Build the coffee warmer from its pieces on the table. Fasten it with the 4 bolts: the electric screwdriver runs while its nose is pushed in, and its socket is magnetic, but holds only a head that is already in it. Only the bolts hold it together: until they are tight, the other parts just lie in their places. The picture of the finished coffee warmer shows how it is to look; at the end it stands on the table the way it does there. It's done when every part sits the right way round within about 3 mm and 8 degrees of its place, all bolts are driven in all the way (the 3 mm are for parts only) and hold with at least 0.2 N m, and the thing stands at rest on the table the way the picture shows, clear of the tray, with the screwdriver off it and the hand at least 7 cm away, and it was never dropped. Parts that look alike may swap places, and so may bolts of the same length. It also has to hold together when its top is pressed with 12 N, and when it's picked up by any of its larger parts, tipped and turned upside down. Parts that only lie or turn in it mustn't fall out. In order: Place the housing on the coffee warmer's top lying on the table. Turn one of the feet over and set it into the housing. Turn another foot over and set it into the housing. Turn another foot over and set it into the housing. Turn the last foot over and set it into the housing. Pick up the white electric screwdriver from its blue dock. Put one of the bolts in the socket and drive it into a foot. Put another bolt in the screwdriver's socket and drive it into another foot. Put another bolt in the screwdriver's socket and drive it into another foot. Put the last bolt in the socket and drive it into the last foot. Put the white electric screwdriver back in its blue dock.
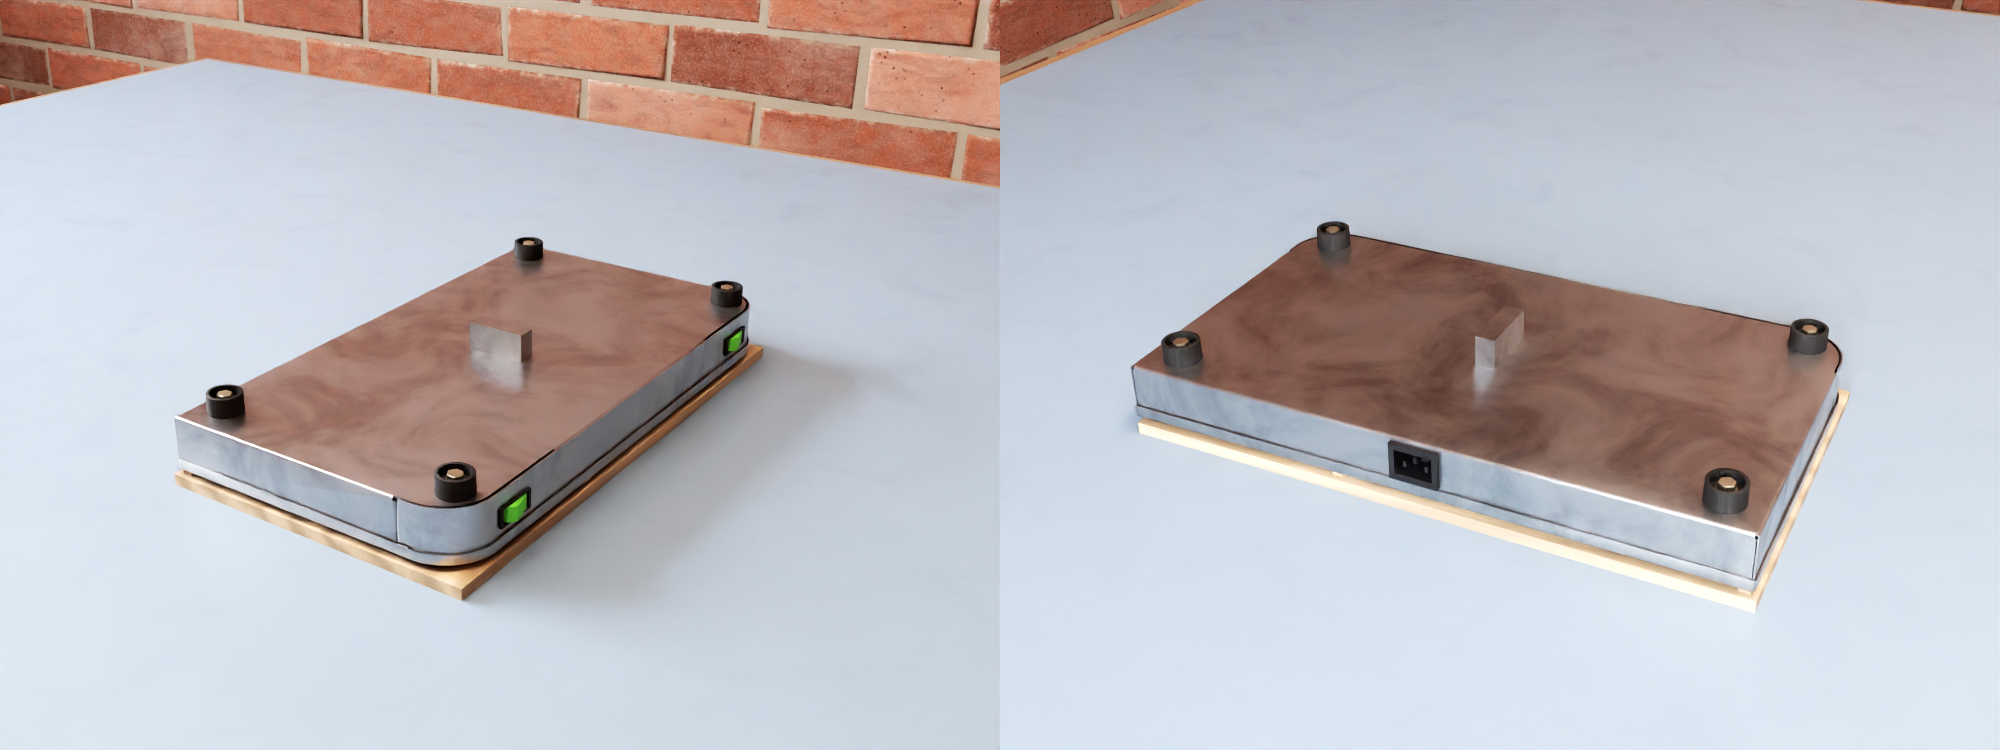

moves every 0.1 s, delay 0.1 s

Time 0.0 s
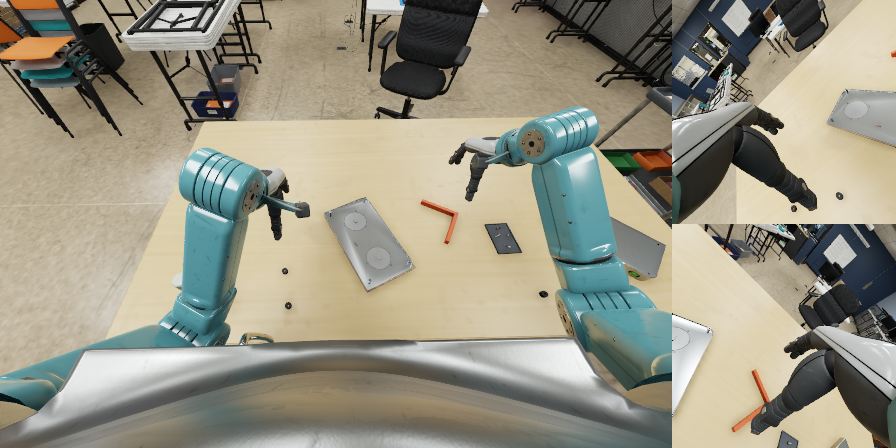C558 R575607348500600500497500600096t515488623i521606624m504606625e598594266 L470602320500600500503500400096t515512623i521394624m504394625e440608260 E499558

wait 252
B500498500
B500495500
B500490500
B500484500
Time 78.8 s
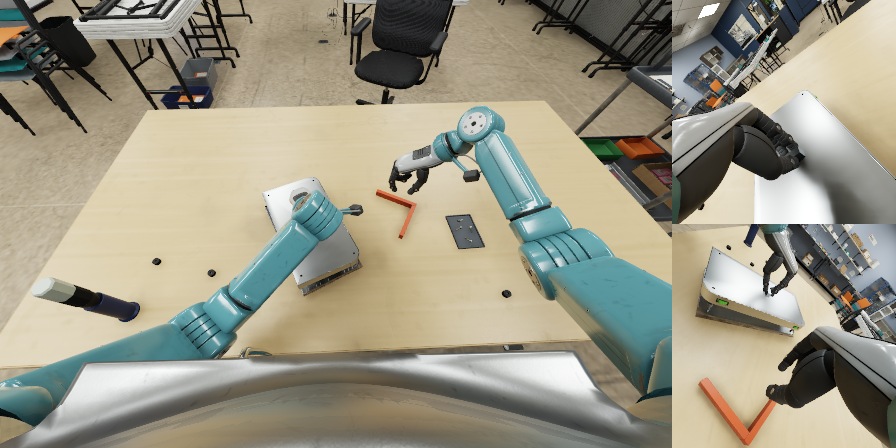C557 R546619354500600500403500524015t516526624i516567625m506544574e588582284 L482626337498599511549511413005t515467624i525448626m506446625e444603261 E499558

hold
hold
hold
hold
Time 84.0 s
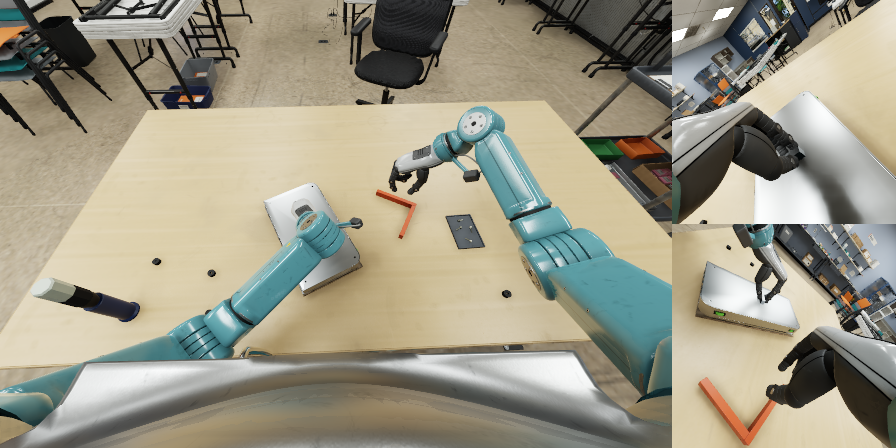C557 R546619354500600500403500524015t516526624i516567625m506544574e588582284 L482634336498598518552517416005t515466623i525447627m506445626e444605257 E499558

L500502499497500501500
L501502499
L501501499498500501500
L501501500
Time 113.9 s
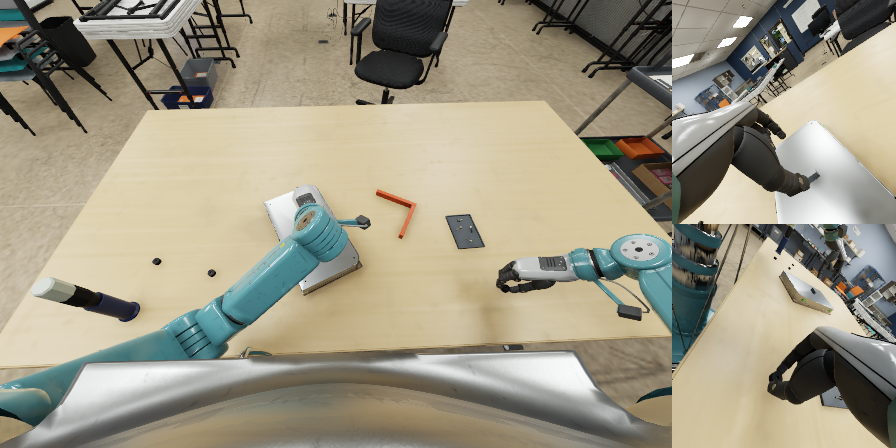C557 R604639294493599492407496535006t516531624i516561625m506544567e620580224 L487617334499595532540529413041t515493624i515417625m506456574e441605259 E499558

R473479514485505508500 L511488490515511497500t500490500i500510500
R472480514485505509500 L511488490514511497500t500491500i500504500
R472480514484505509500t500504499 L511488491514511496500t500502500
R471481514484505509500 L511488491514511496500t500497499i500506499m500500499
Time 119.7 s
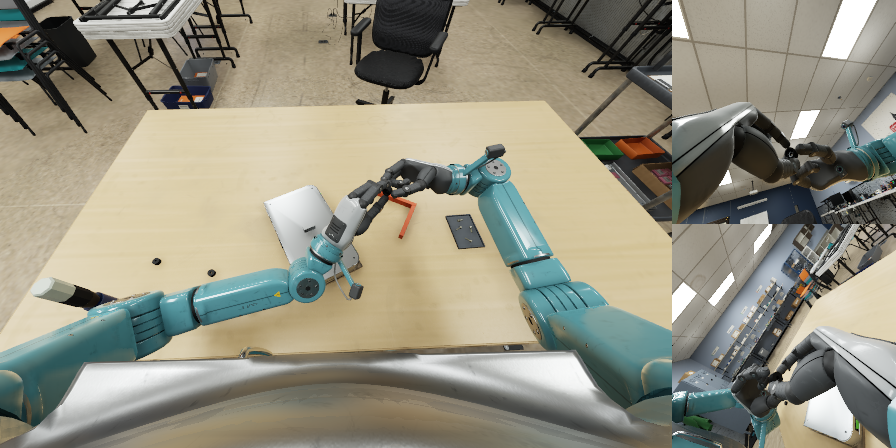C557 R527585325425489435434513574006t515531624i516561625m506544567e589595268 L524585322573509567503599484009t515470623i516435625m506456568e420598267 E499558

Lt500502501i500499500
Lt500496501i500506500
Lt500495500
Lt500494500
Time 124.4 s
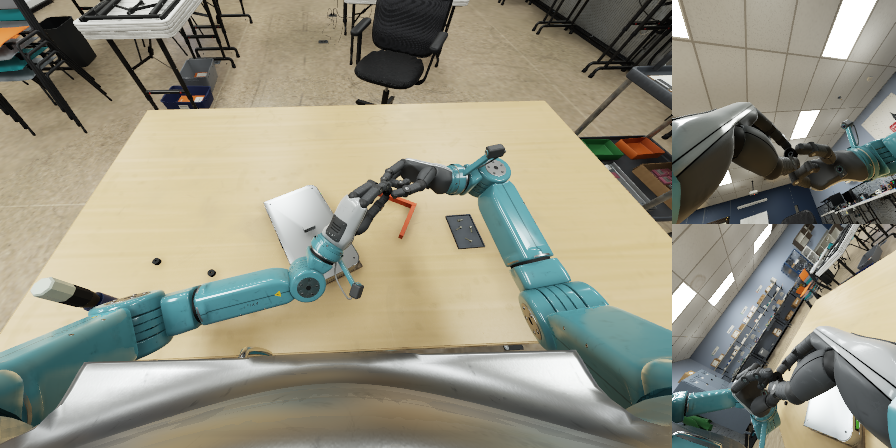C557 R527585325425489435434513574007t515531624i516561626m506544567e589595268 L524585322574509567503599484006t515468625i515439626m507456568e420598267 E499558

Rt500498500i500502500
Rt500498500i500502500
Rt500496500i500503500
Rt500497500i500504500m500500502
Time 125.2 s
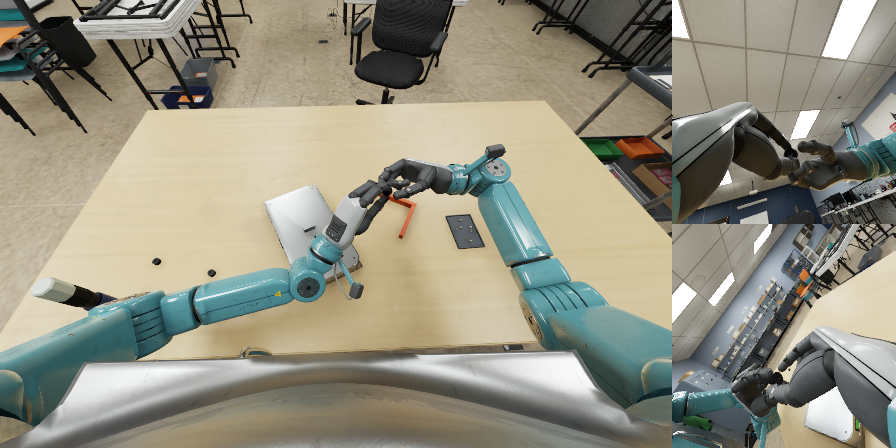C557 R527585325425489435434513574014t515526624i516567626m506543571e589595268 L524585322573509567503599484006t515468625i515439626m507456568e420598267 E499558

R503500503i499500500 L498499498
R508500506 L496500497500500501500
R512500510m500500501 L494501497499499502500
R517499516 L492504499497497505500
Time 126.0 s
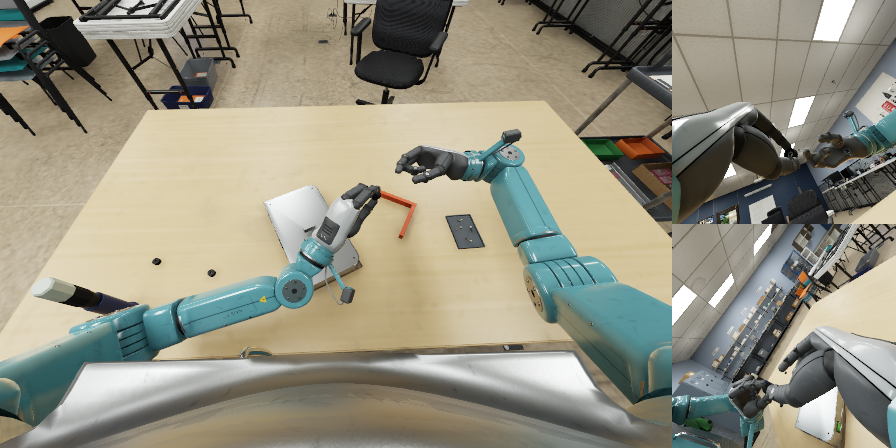C557 R539584335425489435434513574014t515526624i515567626m506544574e590588276 L518588322566523572492597477006t515468625i515439626m507456568e416599261 E499558

R514497513 L488508508492492513500
R508499507 L487506509492492513500
L486506511491493512500
L484505513490494513500
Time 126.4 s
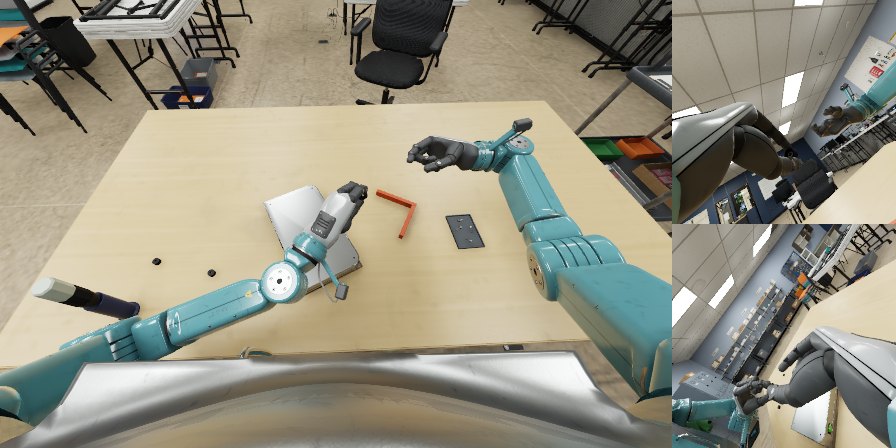C557 R544582340425489435434513574014t515526624i515567626m506544574e590583283 L513592326551542575478591464006t515468625i515439626m507456568e414601256 E499558

L481504514489495513500
L479503516488496514500
L477503519488497514500e481474530
L475503521487498514500
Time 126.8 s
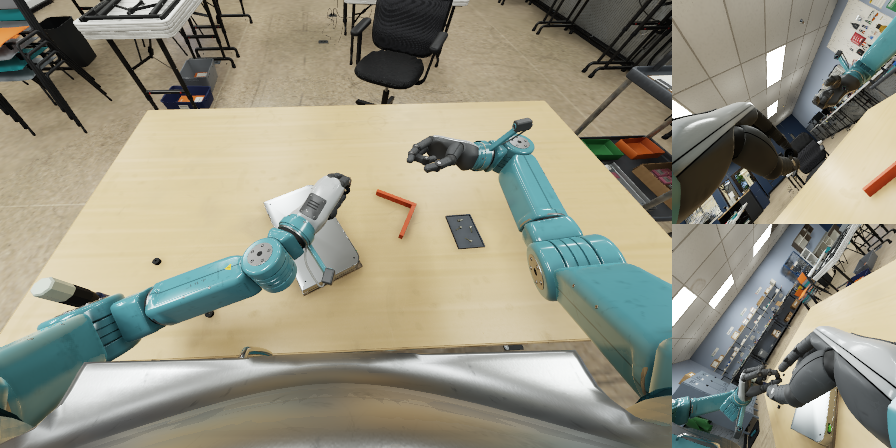C557 R544582340425489435434513574014t515526624i515567626m506544574e590583283 L504594332536562569464578449006t515468625i515439626m507456568e409595264 E499558

L473503522487499514500
L473502522487502514500
L472503523487503513500
L471504523487505512500
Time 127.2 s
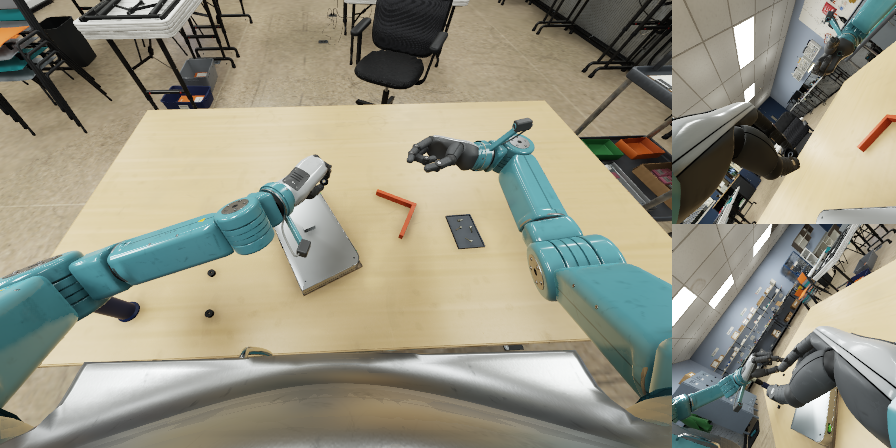C557 R544582340425489435434513574014t515526624i515567626m506544574e590583283 L492595341522579557450559437006t515468625i515439626m507456568e401582276 E499558

L470507521487506512500
L471509519487508511500
L472511518487509510500t501493499
L474513516488510510500e491463511
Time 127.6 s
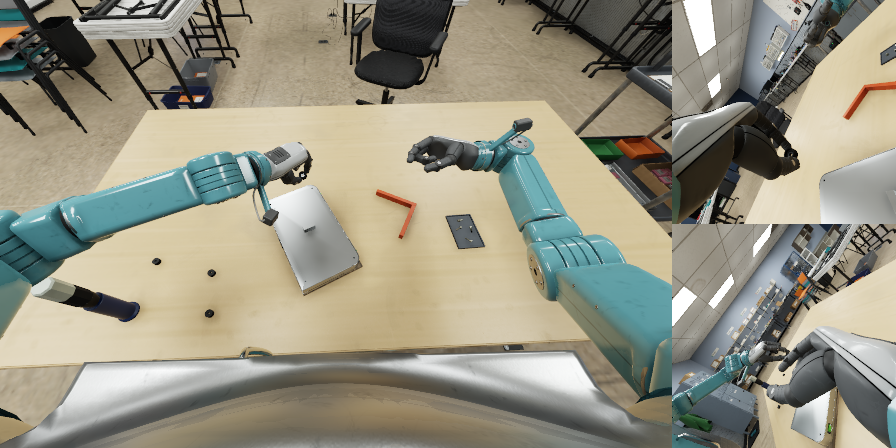C557 R544582340425489435434513574014t515526624i515567626m506544574e590583283 L480599349512591540435537434006t515468625i515439626m507456568e393566282 E499558

L476517514489511509500
L478519512490512508500t501493498
L480519510490512507500
L483519508491512505500
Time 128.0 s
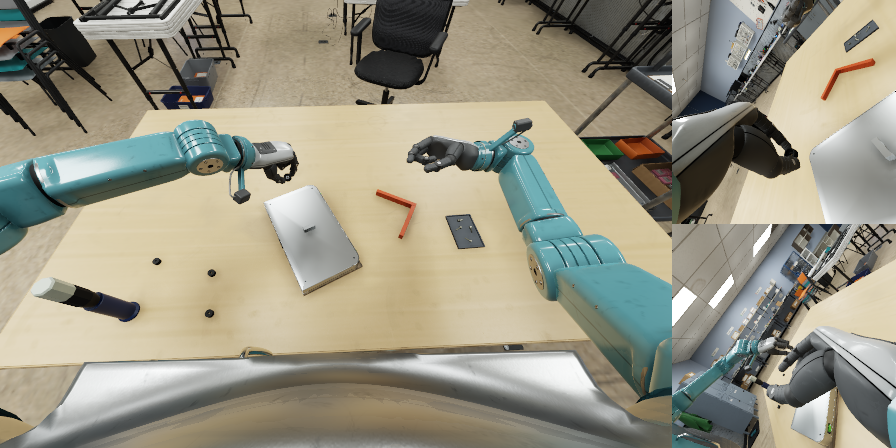C557 R544583340425489435434513574014t515526624i515567626m506544574e590583283 L469607355504597524421518441005t515468625i515439626m507456568e391553286 E499558

L485519506492512504500
L486519505493513504500
L487519504494514504500
L487519505494514503500
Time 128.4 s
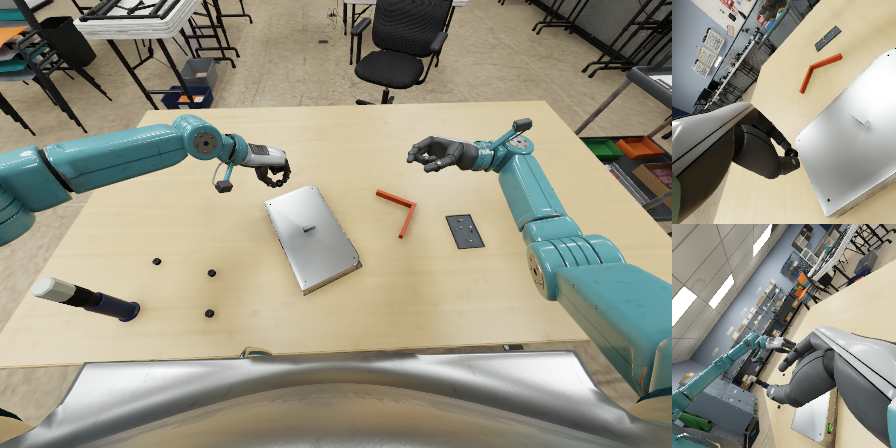C557 R544583340425489435434513574014t515526624i515567626m506544574e590583283 L463615357501599513411507455005t515468625i515439626m507456568e394550290 E499558

L487518506494515502500
L486517506495516501500
L485517506496517500500
L485516507497516500500
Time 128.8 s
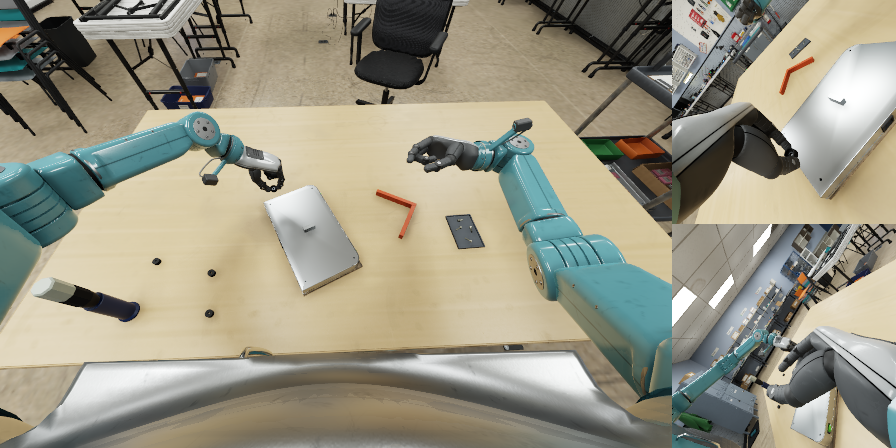C557 R544583340425489435434513574014t515526624i515567626m506544574e590583283 L457622359501600505403502475005t515468625i515439626m507456568e401556293 E499558

L487515507497514500500
L490514506498512500500
L492514503499509500500
L495512501
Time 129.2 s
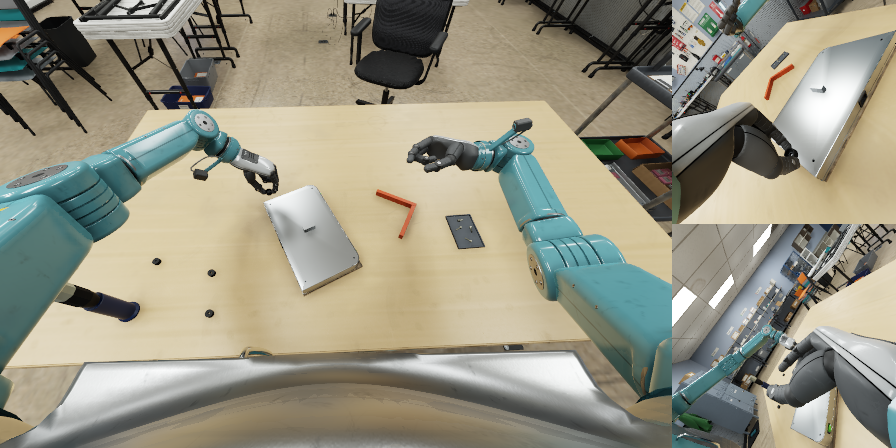C557 R544583340425489435434513574014t515526624i515567626m506544574e590583283 L452629362503600500400503495005t515468625i515439626m507456568e413560297 E499558

L498510500500502501500
L499506500
hold
hold
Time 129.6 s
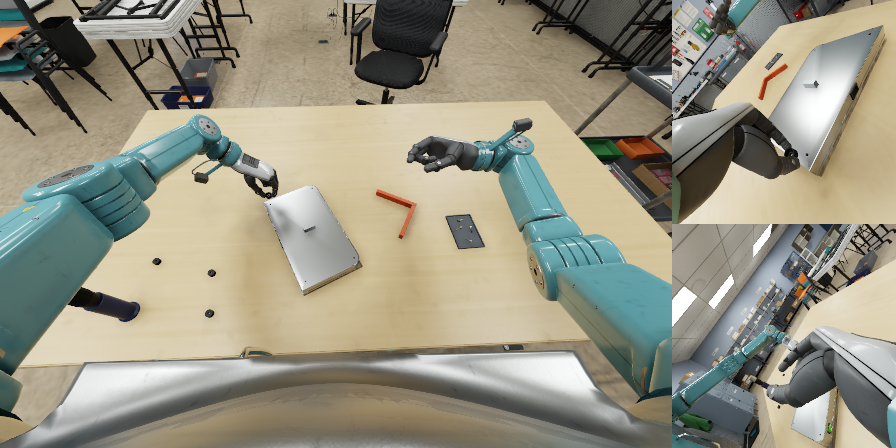C557 R544583340425489435434513574014t515526624i515567626m506544574e590583283 L451632362502600500400502498005t515468625i515439626m507456568e419562299 E499558

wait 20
L500501499
L500502497
L500504495
L501505493
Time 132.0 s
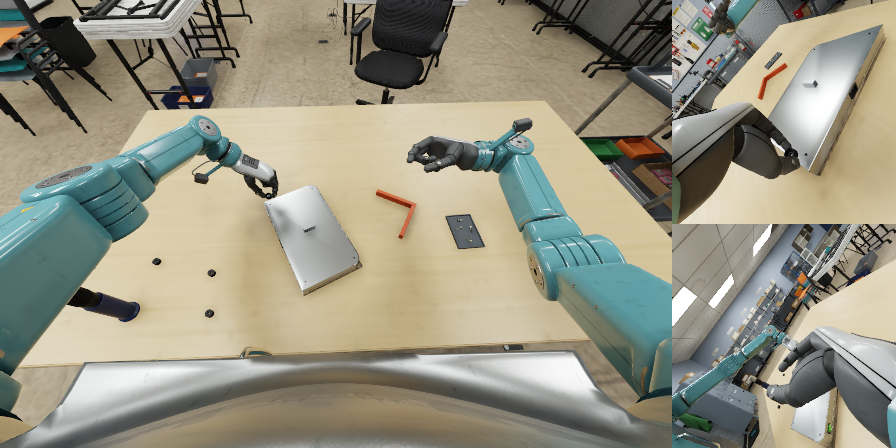C557 R544583340425489435434513574014t515526624i515567626m506544574e590583283 L451632361502600500400502498005t515468625i515439626m507456568e418562299 E499558

L501506493t500493498
L500506495
L500506497
L500505499
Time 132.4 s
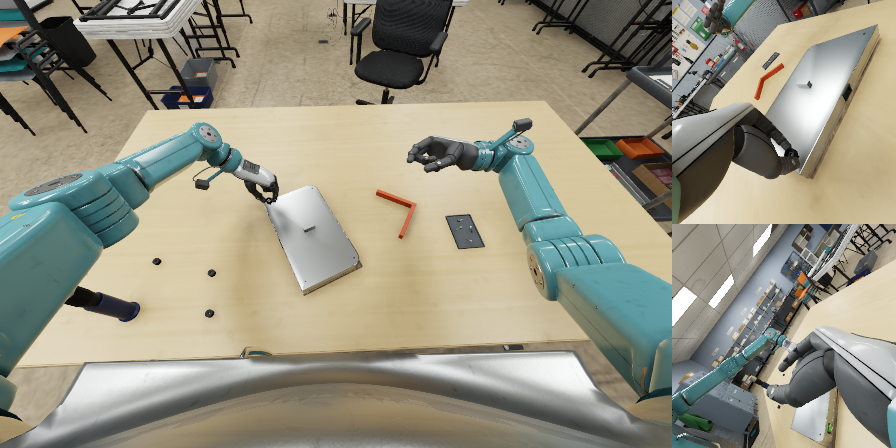C557 R544583340425489435434513574014t515526624i515567626m506544574e590583283 L451635359502600500400502498005t515468625i515439626m507456568e415564297 E499558

L500504500
L500503500
Lt500497499i500503499
Lt501500500i500501500
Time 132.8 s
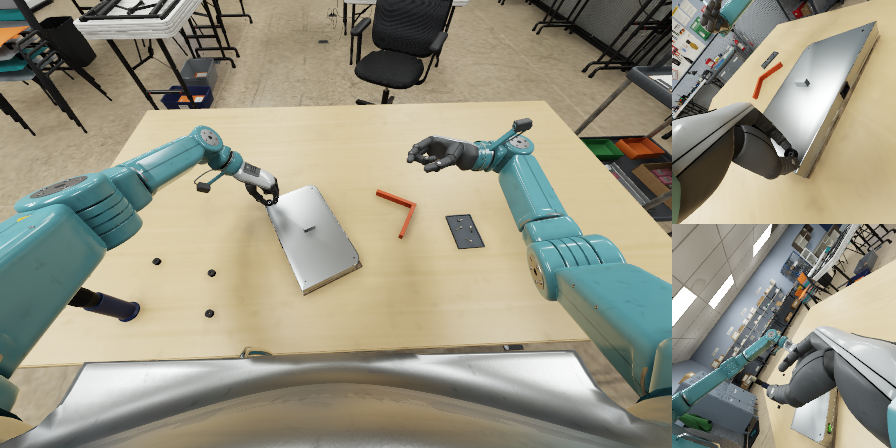C557 R544583340425489435434513574014t515526624i515567626m506544574e590583283 L451637358502600500400502498005t515468625i515439626m507456568e416564297 E499558

Lt500501500i500499500
Lt500501500i500498500
Lt500502500i500498500
Lt500503500i500497500
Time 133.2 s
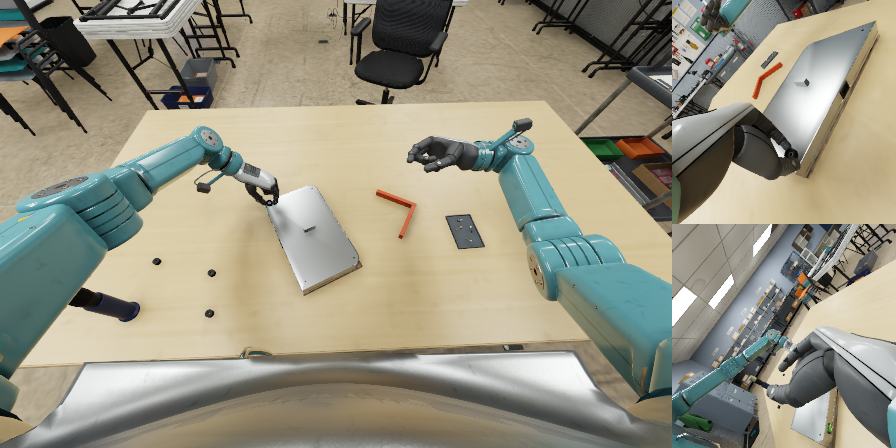C557 R544583340425489435434513574014t515526624i515567626m506544574e590583283 L451637358502600500400502498008t515470625i515438626m507456568e416564297 E499558

Lt500504500i500495500m500500502
Li500496500
Lm500500502
Lm500500502
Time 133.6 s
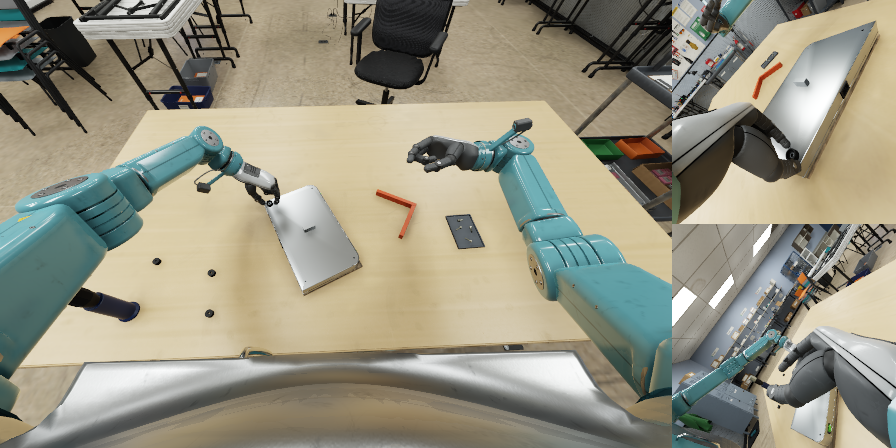C557 R544583340425489435434513574014t515526624i515567626m506544574e590583283 L451637358502600500400502498013t515473625i516434626m507456569e416564297 E499558

Lm500500502
Lm500500502
Lm500500502
Lm500500502
Lm500500502
hold
Lt500499500
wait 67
L500498500
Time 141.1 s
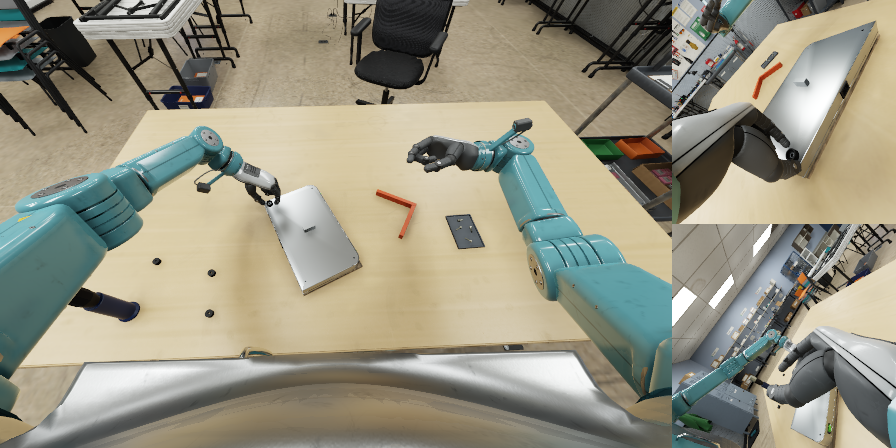C557 R544583340425489435434513574014t515526624i515567626m506544574e590583283 L451637358502600500400502498013t515473625i516433626m507456574e416564297 E499558

L500495500
L499491499500498500500
L498488496499497500500t500501500e481491496
L496486492499494501500
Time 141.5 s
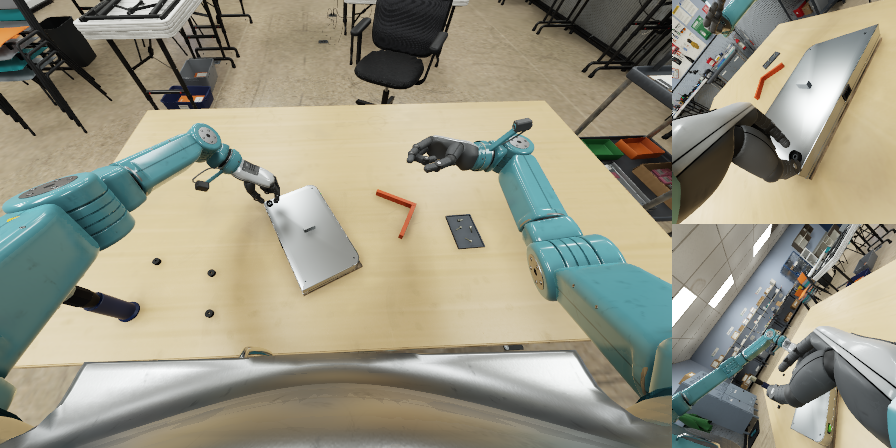C557 R544583340425489435434513574014t515526624i515567626m506544574e590583283 L451634358502600500400502496013t515473625i516433626m507456574e413564296 E499558

L494485489499490502500
L491487483498486502500
L489491478498484502500
L486496472499482502500
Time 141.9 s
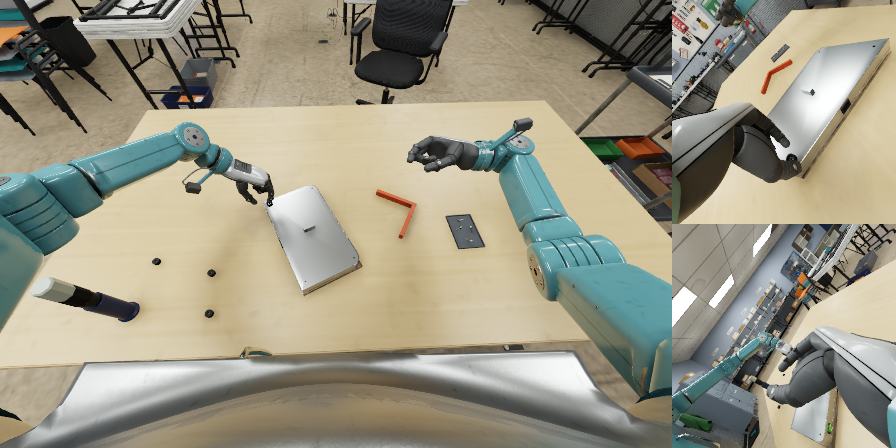C557 R544582340425489435434513574014t515526624i515567626m506544574e590583282 L448628352499600498402498480014t515474625i516433626m507456574e400559291 E499558

L483499467500482501500
L481503463501482501500
L480507461502482501500
L479510461502482500500
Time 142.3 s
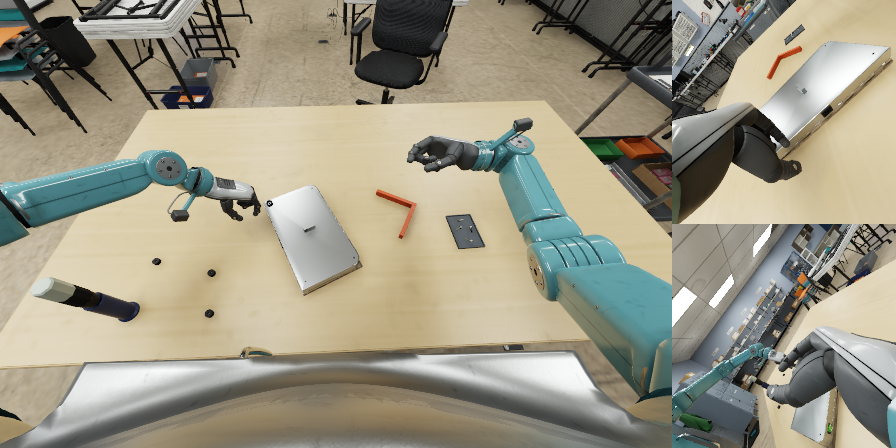C557 R544582340425489435434513574014t515526624i515567626m506544574e590583283 L440629338496600499411496455014t515474625i516433626m507456574e384554278 E499558

L477511463502482499500
L476511465502483498500
L475510468502483498500
L475509470501482498500
